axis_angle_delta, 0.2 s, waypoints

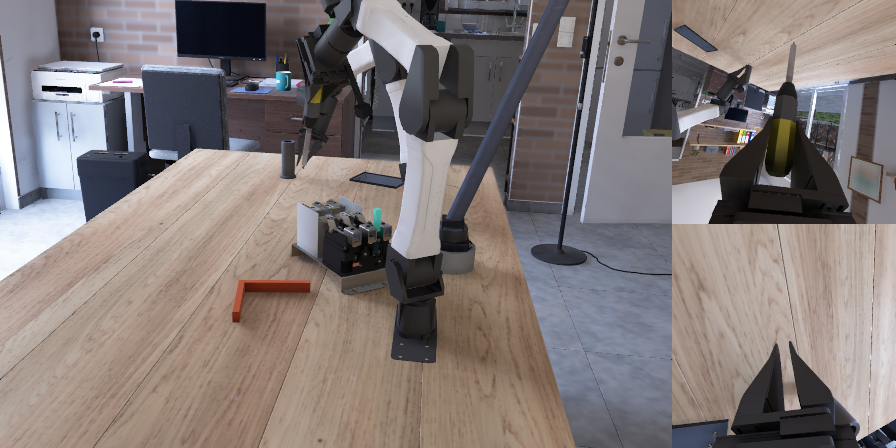R 393 -447 839, 32 22 -92, 94 2 33, 14. L 283 0 1088, 48 -65 -58, 79 62 -3, 30. Camera 65 1336 1302, 12 -94 -33, -99 -14 3

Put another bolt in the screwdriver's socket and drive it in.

right position: -1.8 -3.6 -0.6; rotation: -0.81 0.58 -0.06 4.7
left position: -1.3 1.0 0.1; rotation: 0.77 0.30 -0.56 2.3; gripper: 2.0
